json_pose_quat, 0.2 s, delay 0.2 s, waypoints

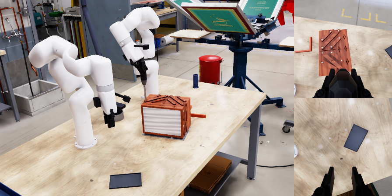R 399 -450 290, 0 0 -100, 88 -47 0, 34. L 280 -39 398, 54 8 -84, 16 -99 1, 32. Camera 1299 -1315 907, -57 73 -39, 80 59 -7
{"right": {"position": [0.399, -0.450, 0.290], "rotation": [0.000, 0.856, 0.517, -0.001], "gripper": 0.034}, "left": {"position": [0.280, -0.039, 0.398], "rotation": [0.017, -0.955, -0.081, -0.286], "gripper": 0.032}}

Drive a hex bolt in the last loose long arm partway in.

{"right": {"position": [0.399, -0.451, 0.289], "rotation": [-0.001, 0.856, 0.517, 0.002]}, "left": {"position": [0.283, -0.040, 0.402], "rotation": [0.020, -0.957, -0.080, -0.278], "gripper": 0.000}}
